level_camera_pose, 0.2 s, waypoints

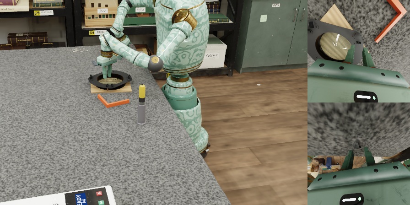R -150 942 2531, 34 87 36, -69 -3 72, 32. L -230 867 1922, -1 100 1, -63 0 -78, 24. Base. Camera 975, 2 47 88, 100 -4 0
R463735883534587536431497572032 L442717731499600501437500422024 B500500500

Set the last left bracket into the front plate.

R464736883538586534434499575032 L443717731498600501436499423024 B500499500
